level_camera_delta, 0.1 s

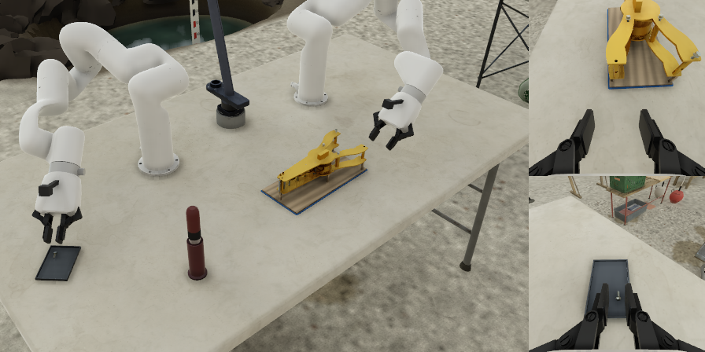R -509 960 1025, -2 55 -84, -100 1 4, 22. L 383 947 1455, -55 68 -48, -65 1 76, 60. Camera 1020, 1 60 80, 100 -2 0

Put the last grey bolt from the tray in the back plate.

R500501500500500500500 L500500500
